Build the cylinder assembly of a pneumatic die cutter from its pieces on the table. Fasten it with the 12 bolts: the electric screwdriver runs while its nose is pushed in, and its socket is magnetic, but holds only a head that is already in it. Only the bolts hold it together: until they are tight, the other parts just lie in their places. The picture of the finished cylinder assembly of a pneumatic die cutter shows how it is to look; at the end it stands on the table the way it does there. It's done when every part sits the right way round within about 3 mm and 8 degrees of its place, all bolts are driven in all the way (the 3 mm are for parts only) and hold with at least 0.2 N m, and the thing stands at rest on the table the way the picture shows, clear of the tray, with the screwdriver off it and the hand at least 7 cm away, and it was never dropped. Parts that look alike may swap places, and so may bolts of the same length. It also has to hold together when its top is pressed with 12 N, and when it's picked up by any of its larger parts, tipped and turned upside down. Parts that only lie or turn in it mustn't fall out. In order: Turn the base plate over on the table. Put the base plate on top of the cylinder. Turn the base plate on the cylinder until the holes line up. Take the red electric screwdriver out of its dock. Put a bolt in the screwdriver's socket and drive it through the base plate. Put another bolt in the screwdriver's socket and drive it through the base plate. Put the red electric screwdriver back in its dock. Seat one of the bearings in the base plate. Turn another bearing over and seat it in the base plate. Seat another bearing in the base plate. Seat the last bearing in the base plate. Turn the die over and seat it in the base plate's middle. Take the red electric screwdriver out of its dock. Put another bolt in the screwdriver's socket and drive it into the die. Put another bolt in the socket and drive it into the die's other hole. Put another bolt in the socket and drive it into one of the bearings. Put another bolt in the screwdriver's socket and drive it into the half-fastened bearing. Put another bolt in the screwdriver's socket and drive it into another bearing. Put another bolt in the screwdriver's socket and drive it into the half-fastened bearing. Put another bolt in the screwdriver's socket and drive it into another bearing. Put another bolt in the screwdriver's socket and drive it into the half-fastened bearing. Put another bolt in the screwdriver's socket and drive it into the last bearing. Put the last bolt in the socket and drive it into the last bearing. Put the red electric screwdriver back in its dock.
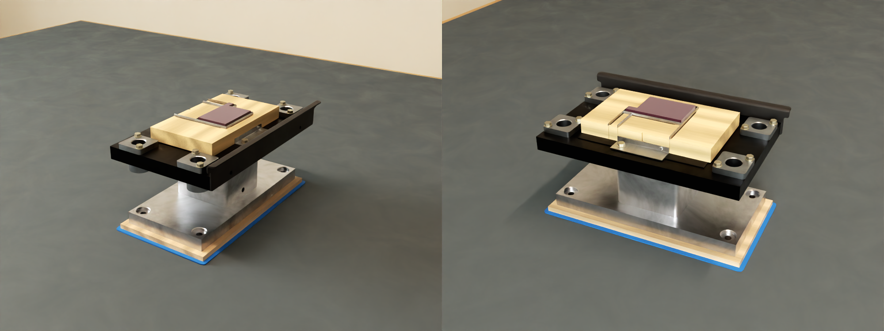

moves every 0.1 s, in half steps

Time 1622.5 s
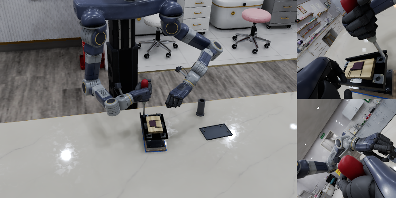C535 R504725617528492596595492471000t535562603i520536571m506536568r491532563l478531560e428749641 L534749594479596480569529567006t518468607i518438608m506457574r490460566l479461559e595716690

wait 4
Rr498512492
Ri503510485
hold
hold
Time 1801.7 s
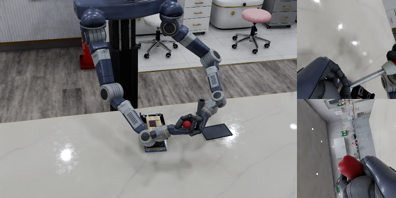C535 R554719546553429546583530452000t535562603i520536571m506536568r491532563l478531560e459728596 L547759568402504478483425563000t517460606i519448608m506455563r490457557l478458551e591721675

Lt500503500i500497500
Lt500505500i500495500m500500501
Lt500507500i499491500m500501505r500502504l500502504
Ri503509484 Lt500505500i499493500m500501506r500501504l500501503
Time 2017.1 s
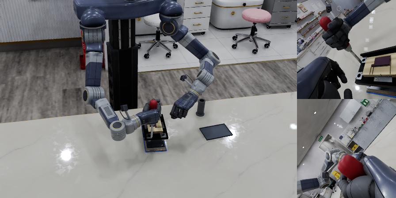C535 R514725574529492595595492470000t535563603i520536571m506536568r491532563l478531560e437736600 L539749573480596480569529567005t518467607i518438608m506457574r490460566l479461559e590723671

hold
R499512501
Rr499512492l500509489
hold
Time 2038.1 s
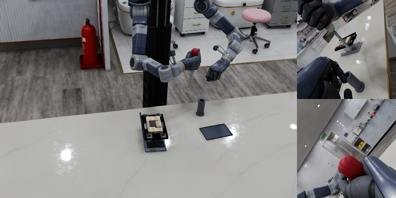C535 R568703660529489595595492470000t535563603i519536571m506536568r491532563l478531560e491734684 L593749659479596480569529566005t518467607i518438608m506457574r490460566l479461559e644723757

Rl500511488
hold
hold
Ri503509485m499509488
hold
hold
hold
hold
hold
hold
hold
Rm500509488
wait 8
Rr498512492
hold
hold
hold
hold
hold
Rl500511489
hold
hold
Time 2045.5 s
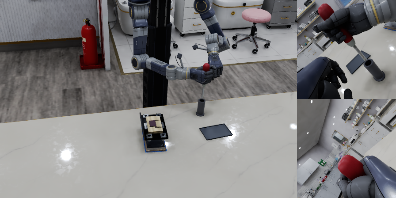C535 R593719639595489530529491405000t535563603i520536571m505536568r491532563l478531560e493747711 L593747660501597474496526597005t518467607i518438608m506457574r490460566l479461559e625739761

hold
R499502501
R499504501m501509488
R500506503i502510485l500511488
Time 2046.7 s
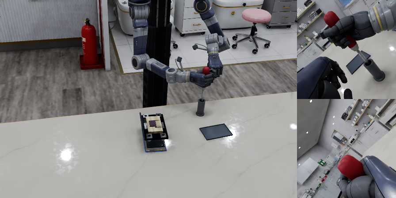C535 R594724639595489529529491405000t535563603i520536571m506536568r491532563l478531560e493747712 L593747660501597474496526597005t518467607i518438608m506457574r490460566l479461559e625739761

R499510504
R497510503m499509488
R497510503
R497508503r498511492
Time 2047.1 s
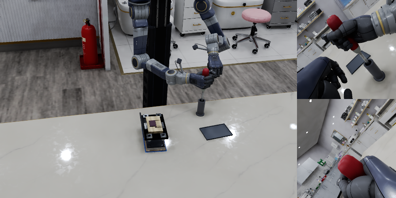C535 R593727640595489529529491405000t535563603i519536571m505536568r491532563l478531560e493747713 L593747660501597474496526597005t518467607i518438608m506457574r490460566l479461559e625739761

R497510503
R499512501
R499512501
R499508501i503510485l500511489
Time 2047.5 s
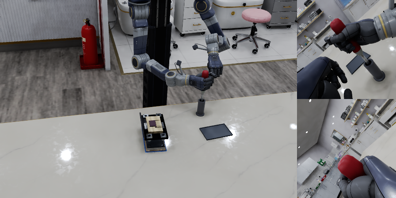C535 R593730640595489529529491405000t535563603i519536571m505536568r490532563l478531560e493747713 L593747660501597474496526597005t518467607i518438608m506457574r490460566l479461559e625739761

R499508501
R501508501m500509488
R501508501
R500508503
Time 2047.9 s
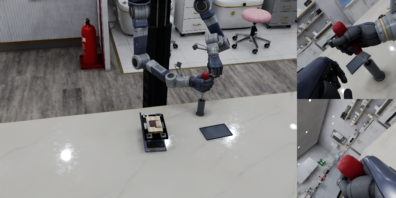C535 R594732640595489529529491405000t535563603i520536571m505536568r490532563l478532560e494747713 L593747660501597474496526597005t518467607i518438608m506457574r490460566l479461559e625739761

R499508504r499511491
R499508501
R499508501l499510488
R499508501m501509488
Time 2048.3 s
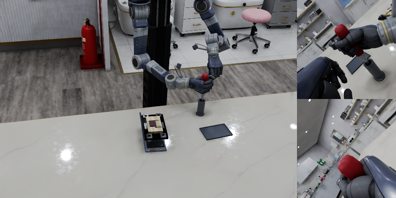C535 R593734640595489529529491405000t535563603i520536571m505536568r491532563l478531560e494748714 L593747660501597474496526597005t518467607i518438608m506457574r490460566l479461559e625739761

R499510501
R499510501
R499508501
R499508504
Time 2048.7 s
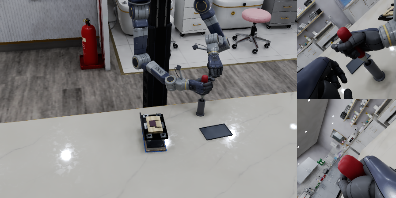C535 R593737640595489529529491405000t535563603i520536571m506536568r491532563l478531560e494748714 L593747660501597474496526597005t518467607i518438608m506457574r490460566l479461559e625739761

R499508504
R497508503r499512492
R499510501m500509488
R499510501
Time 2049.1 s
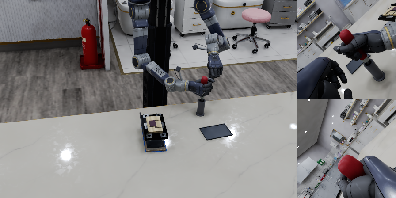C535 R593739640595489529529491405000t535563603i520536571m506536568r491533563l478531560e494748714 L593747660501597474496526597005t518467607i518438608m506457574r490460566l479461559e625739761

R499508501
R500506500
R501506501
R500508503m499509488
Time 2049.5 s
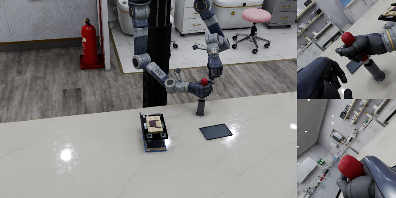C535 R593741640595489529529491405000t535563603i520536571m506536568r491533563l478531560e494748714 L593747660501597474496526597005t518467607i518438608m506457574r490460566l479461559e625739761

R499510501l500511488
R499510501
R500510503
R500510503r499511491
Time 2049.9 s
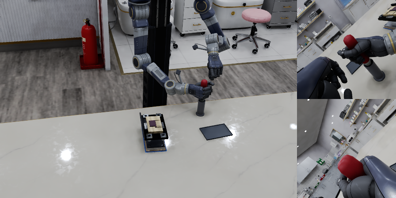C535 R593744640595489529529491405000t535563603i520536571m505536568r491533563l478531560e495748714 L593747660501597474496526597005t518467607i518438608m506457574r490460566l479461559e625739761

R500510503499500501500
R500510506
R500508506
R500498503m500509488
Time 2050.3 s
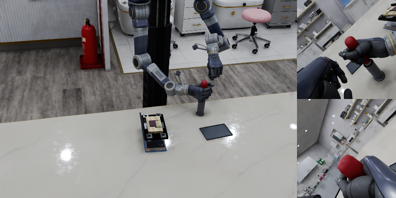C535 R593745640595490530529490405000t535563603i520536571m505536568r491532563l478531560e495747713 L593747660501597474496526597005t518467607i518438608m506457574r490460566l479461559e625739761

hold
hold
hold
hold
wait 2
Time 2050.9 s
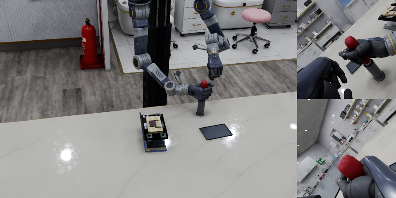C535 R593745639595490530529490405000t535563603i520536571m505536568r491532563l478531560e495747713 L593747660501597474496526597005t518467607i518438608m506457574r490460566l479461559e625739761

Ri501505494m500503496r499505496l499506494
Rt499498503i500501503m500502499r499504497
Rt497481516i501504529m500502515r499502507l500503499
Rt489452524i502529551m499526546r499512537l501502517
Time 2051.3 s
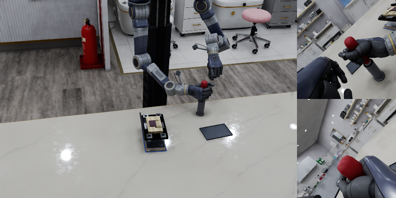C535 R593745640595490530529490405000t535557609i520536579m505537573r490532566l477532563e495747713 L593747660501597474496526597005t518467607i518438608m506457574r490460566l479461559e625739761

Rt486441517i502563547m499556552r497546556l498522541
Rt484448504i501563524m499564537r499569546l495559542
Rt489469497m500538511r500561519l494567521
Rt494485497m500517500r498531501l497545500
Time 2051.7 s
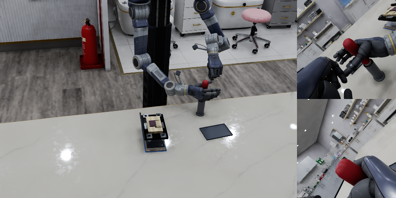C535 R593745639595491530529491405090t518495625i522600626m504598626r488595623l472584610e495747713 L593747660501597474496526597005t518467607i518438608m506457574r490460566l479461559e625739761

Rt497493498i500505498m500509499r499511498l501516495
Rr499504499l502505498
Rl501504498
Rl500504498
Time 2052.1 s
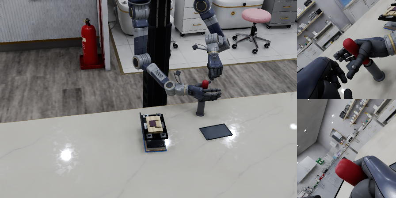C535 R593745639595490529529491405096t515488623i521601626m504606625r488606622l472602604e495747713 L593747660501597474496526597005t518467607i518438608m506457574r490460566l479461559e625739761

R500498506l500503498
R499498504
R492500503
R482502501
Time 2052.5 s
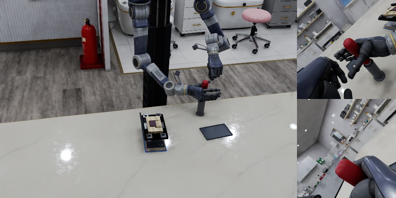C535 R592745640595490530529490405096t515488623i521601626m504606625r488606621l473602604e495748714 L593747660501597474496526597005t518467607i518438608m506457574r490460566l479461559e625739761

R469502494
R458502486
R451504482
R446508483
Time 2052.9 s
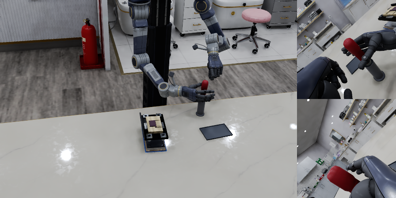C535 R583746637595490529529491405096t515488623i521601626m504606625r488606621l473602604e493748715 L593747660501597474496526597005t518467607i518438608m506457574r490460566l479461559e625739761

R441506483
R435504480
R436502481
R442502484
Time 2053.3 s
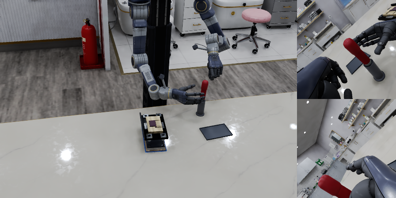C535 R569747632595490529528491405096t515488623i521601626m504606625r488606621l473602604e491748716 L593747660501597474496526597005t518467607i518438608m506457574r490460566l479461559e625739761

R456502490
R470502493
R483502497
R493500499
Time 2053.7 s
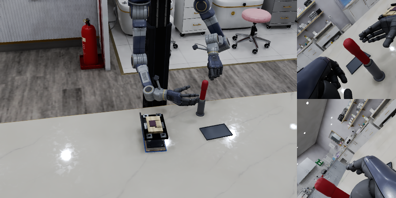C535 R564748631595490529528491405096t515488623i521601626m504606625r488606621l473602604e490748715 L593747660501597474496526597005t518467607i518438608m506457574r490460566l479461559e625739761

hold
hold
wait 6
R493496504497500503500
R483494506491498508500
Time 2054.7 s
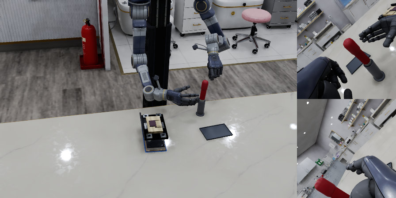C535 R563748631595491530529490405096t515488623i521601626m504606625r488606621l473602604e490748716 L593747660501597474496526597005t518467607i518438608m506457574r490460566l479461559e625739761

R470490507484494518500
R459484510477492525500
R450476513472490531500
R446470514467490535500
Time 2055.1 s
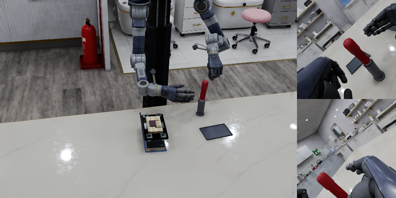C535 R555745633593513534536481409096t515488623i521601626m504606625r488606621l473602604e489748716 L593747660501597474496526597005t518467607i518438608m506457574r490460566l479461559e625739761

R441470514465488541500
R435472517463486542500
R433472518463486542500
R435472517460486542500
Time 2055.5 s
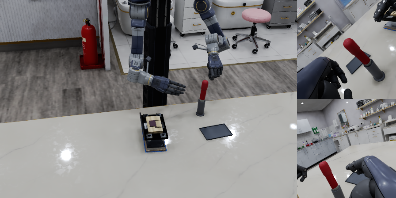C535 R541741636580550533552472419096t515488623i521601626m504606625r488606621l473602604e486747713 L593747660501597474496526597005t518467607i518438608m506457574r490460566l479461559e625739761

R439474518462486541500
R443478520465486541500
R446478520466486540500
R445476518466486540500e476492482
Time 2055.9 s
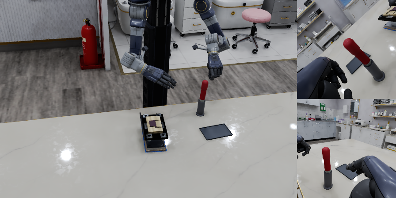C535 R527737640557579522568470433096t515488623i521601626m504606625r488606621l473602604e483746709 L593747660501597474496526597005t518467607i518438608m506457574r490460566l479461559e625739761

R441476520465486541500
R439478521462486541500
R446480520465488538500
R453482515472490534500
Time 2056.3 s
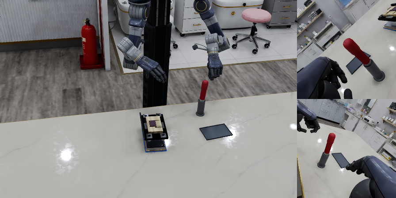C535 R514733643529596501582476448096t515488623i521601626m504606625r488606621l473602604e479745706 L593747660501597474496526597005t518467607i518438608m506457574r490460566l479461559e625739761

R465486513480492525500
R477492508487494516500
R490496504
R497496503499500501500
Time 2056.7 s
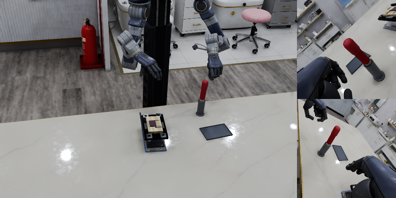C535 R508731644516598492587482453096t515488623i521601626m504606625r488606621l473602604e477744705 L593747660501597474496526597005t518467607i518438608m506457574r490460566l479461559e625739761

R500498503
hold
hold
hold
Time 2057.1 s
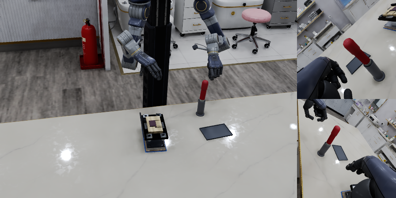C535 R508731644516598492587482453096t515488623i521601626m504606625r488606621l473602604e477744706 L593747660501597474496526597005t518467607i518438608m506457574r490460566l479461559e625739761

hold
hold
hold
hold
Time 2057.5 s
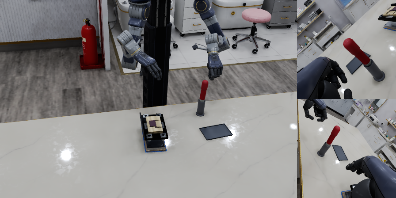C535 R508731644516598492587482453096t515488623i521601626m504606625r488606621l473602604e477744705 L593747660501597474496526597005t518467607i518438608m506457574r490460566l479461559e625739761

done
